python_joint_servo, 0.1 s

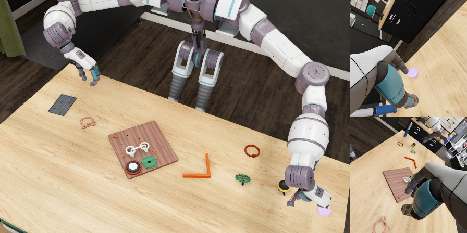R joints 64 67 -38 112 108 -81 -53, 562 -305 1064, 0 1 -100, 0 100 1, 30, tips 21 33 153, 30 83 154, 6 83 154. L joints 87 65 -83 61 55 -96 87, 607 795 885, -39 -10 -92, 11 -99 6, 44, tips 21 -14 153, 22 -102 155, 9 -54 93. Torso joints 503. Base. Camera 1550 543 2149, -64 -26 -72, -42 90 5
right.servo_j([1.124, 1.177, -0.662, 1.957, 1.887, -1.419, -0.925])
right.gripper.move(0.030)
right.move_thumb(0.021, 0.033, 0.153)
right.move_index(0.030, 0.083, 0.154)
right.move_middle(0.006, 0.083, 0.154)
left.servo_j([1.527, 1.139, -1.448, 1.069, 0.955, -1.680, 1.513])
left.gripper.move(0.044)
left.move_thumb(0.021, -0.014, 0.153)
left.move_index(0.022, -0.102, 0.155)
left.move_middle(0.009, -0.054, 0.093)
torso.move(0.503)
base.move(0.000, 0.000, 0.000)

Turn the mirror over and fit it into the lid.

right.servo_j([1.125, 1.176, -0.663, 1.956, 1.886, -1.420, -0.925])
right.move_thumb(0.021, 0.032, 0.153)
left.servo_j([1.515, 1.151, -1.462, 0.988, 0.951, -1.644, 1.473])
left.move_index(0.022, -0.103, 0.155)
